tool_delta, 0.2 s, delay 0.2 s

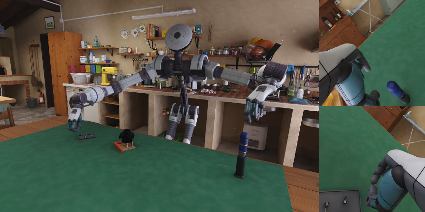R -585 469 1252, 0 100 0, -10 0 -99, 0, tips 25 42 130, 28 67 131, 9 54 90. L 433 229 809, 0 100 0, 75 1 66, 36, tips 22 -19 142, 23 -97 143, 9 -54 93. Base. Camera 531, 1 21 98, 100 -2 0

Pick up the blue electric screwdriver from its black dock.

R464485512500500505503t499499502i499508504m500500502 L500500500500500500499t500500500i500500500m500500499 B500500500
